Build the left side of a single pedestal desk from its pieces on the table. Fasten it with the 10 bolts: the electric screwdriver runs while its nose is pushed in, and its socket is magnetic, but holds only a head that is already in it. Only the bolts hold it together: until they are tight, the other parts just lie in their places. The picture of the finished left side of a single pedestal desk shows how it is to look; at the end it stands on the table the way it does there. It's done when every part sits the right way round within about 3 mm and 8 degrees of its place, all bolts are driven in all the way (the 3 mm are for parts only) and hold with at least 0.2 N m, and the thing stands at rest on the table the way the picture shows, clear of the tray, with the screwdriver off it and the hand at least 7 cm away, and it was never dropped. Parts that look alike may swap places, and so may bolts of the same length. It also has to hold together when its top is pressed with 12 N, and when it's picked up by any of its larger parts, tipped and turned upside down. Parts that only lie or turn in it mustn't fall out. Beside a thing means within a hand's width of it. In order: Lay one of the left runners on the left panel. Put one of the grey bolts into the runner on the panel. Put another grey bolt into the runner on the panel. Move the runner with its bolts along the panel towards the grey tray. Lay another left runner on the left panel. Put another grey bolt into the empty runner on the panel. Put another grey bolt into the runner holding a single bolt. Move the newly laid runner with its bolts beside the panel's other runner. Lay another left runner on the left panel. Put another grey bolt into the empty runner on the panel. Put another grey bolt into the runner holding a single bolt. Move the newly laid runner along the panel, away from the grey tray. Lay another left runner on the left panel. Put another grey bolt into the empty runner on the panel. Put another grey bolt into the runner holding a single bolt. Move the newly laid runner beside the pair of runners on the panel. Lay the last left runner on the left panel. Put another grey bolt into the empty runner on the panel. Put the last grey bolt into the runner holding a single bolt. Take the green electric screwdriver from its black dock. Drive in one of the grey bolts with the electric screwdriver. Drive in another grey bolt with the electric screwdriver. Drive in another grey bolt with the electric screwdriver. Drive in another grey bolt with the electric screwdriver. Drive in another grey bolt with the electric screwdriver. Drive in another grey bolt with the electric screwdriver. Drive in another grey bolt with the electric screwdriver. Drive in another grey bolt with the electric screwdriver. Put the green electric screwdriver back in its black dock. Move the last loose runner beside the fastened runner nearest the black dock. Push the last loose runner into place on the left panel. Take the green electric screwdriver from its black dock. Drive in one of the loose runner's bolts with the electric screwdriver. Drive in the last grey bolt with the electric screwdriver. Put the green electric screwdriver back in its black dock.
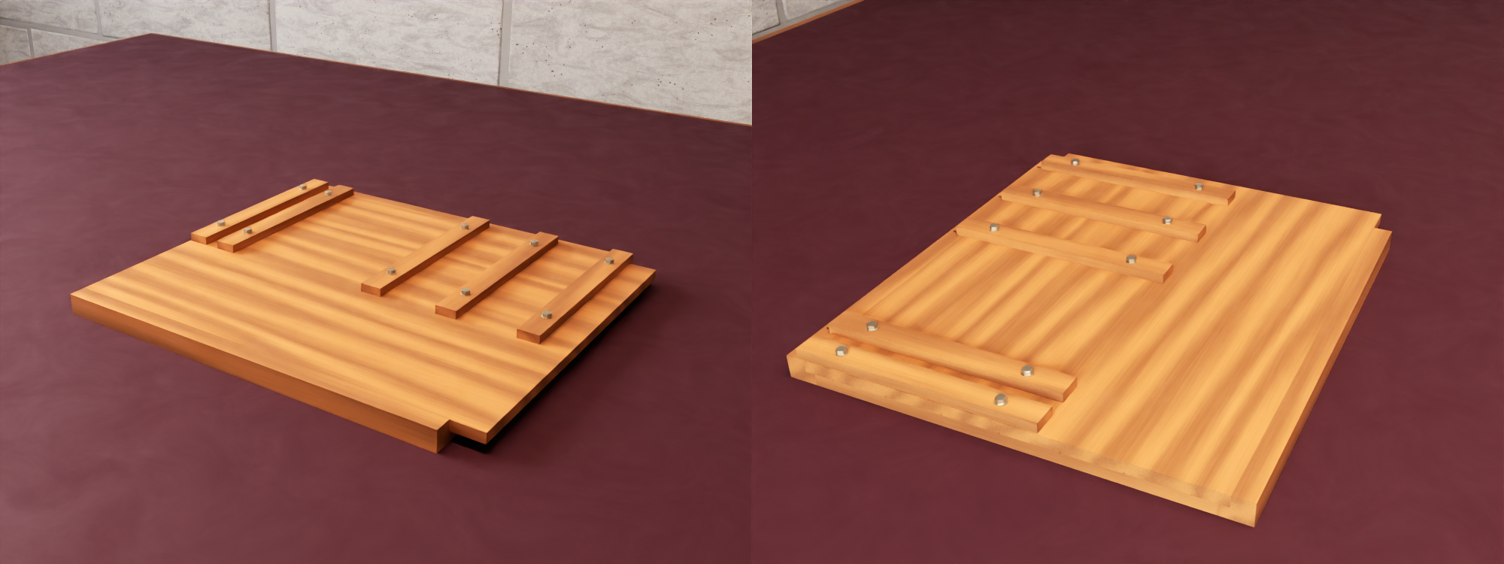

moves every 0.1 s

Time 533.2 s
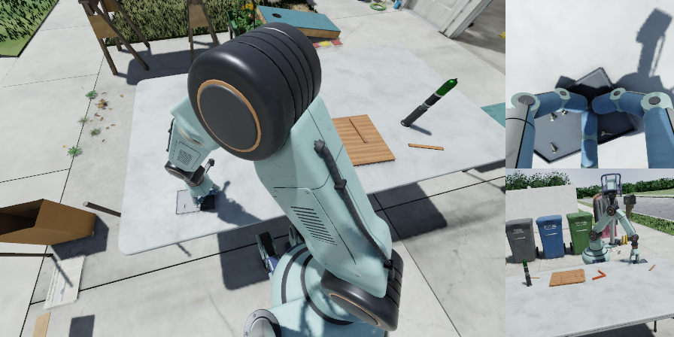C562 R450663304499600500560500420008t500488633i510506630m489506633e498531283 E486562

Ri502502503
hold
Ri502502504
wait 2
Rt500502500i503502504m502499500
Rt500505500i498499503m505498500
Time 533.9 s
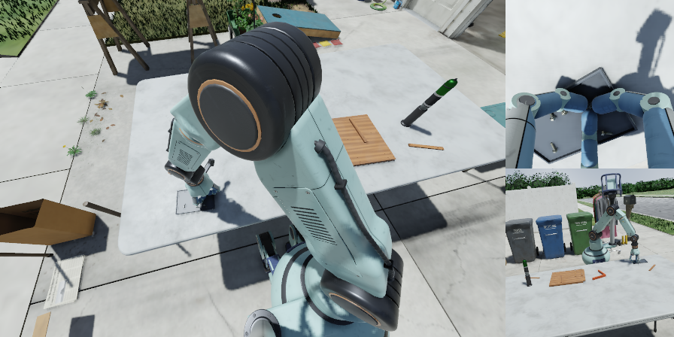C562 R450663304499600500560500420006t500489633i510506631m490505633e498531283 E486562

Rt500505500i497498502
Rt500505500m505497500
Rt500500499i497498501m500500499
Rt500502499i500500501m502499498
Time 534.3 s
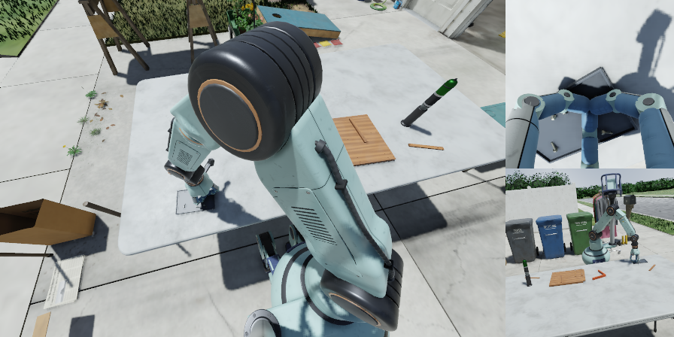C562 R450663304499600500560501420001t500491633i507504631m492505634e498531283 E486562

Rt500504497i498499499m505497496
Rt500505497i497499499m507496496
hold
R501503500t500505497i496498498m507496495
Rm508496494
Rt500506496i495497497m508495493
Ri494497497m509495493
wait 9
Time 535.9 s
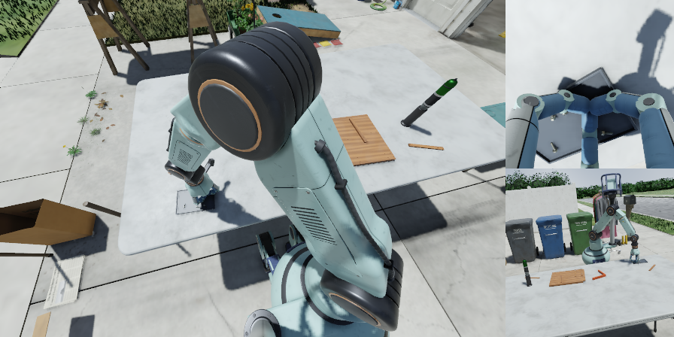C562 R450663304499600500560501420000t500492633i507504631m493504634e498531283 E486562

R500502499i495497497
R500500499t500505497i496497498m508496494
R500495501i496498498
R498488503500502500500m507497495
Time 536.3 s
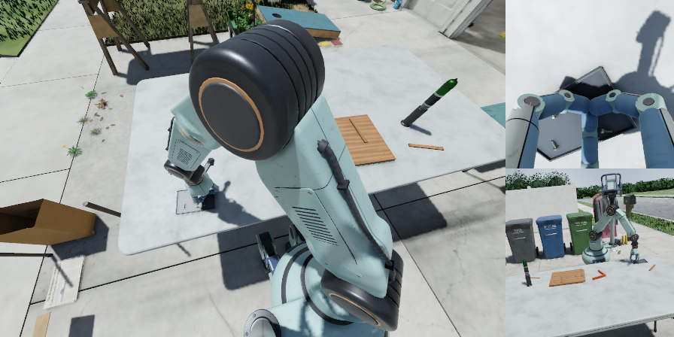C562 R450661304500600500559500419000t500492633i507504631m493504633e499531283 E486562

R495484505500508500500m506497495
R493486507500516500500t500504497i497498498
R492490509500525500500
R491495509499532500500
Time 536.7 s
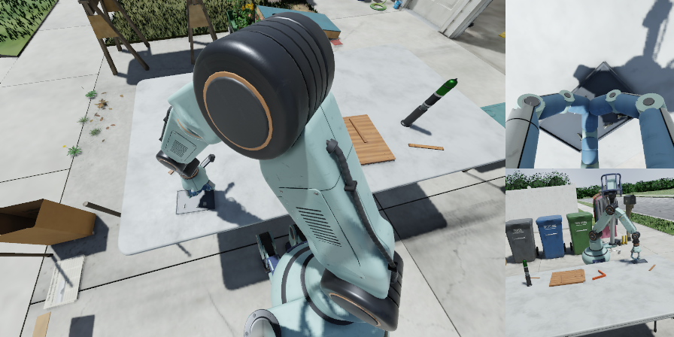C562 R447656308499600500533500405000t500492633i507504631m493504633e500529282 E486562

R491499509499536500500
R492500509500536500500m506497496
R492500509500537500500
R492500509500537500500
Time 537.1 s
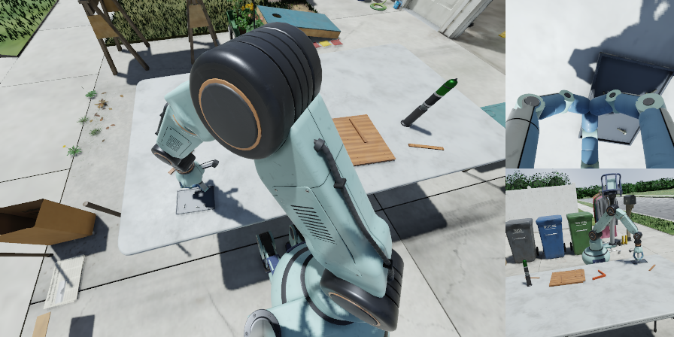C562 R443656312499600500478500403000t500492633i507504631m493504633e499531284 E486562

R491500509500537500500
R491500509500538500500
R492500509500537500500
R491500509500537500500
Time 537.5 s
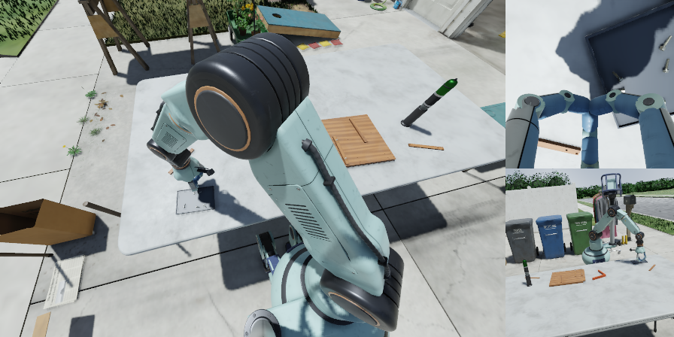C562 R439656316500600501428500430000t500492633i507504631m493504633e497534285 E486562

R491500509499537500500
R492500509499537500500
R492501510500535500500
R492504510500530500500
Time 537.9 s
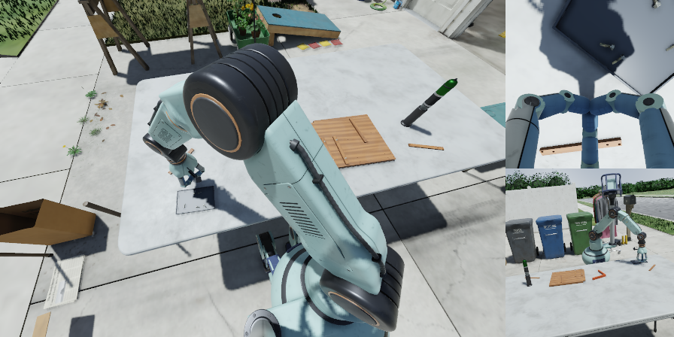C562 R436656320500600500403500477000t500492633i507504631m493504633e494537287 E486562

R492508509500523500500
R493511506500513500500
R496513503500505501500
R498512501501502501500
